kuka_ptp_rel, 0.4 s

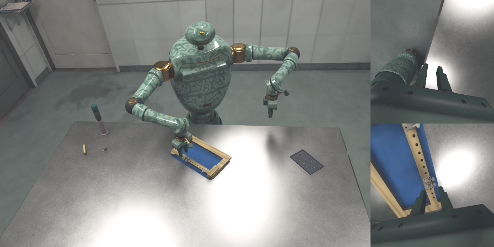R joints 95 49 -93 99 -128 102 -11, 519 -258 74, -3 -2 -100, 50 -86 0, 31. L joints 103 66 -97 120 -125 101 -87, 440 300 113, 0 1 -100, 94 -34 0, 22. Torso joints 238. Base. Camera 1630 -417 1282, -74 13 -66, 26 96 -11

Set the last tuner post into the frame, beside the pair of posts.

R: PTP_REL {A1 -0.08, A2 0.27, A3 0.05, A4 0.09, A5 0.06, A6 -0.15, A7 -0.11}
L: PTP_REL {A1 0.10, A2 -0.19, A3 0.01, A4 0.19, A5 -0.10, A6 0.21, A7 0.28}
SET_base({forward -5.8, left -16.2, turn_left -0.58})
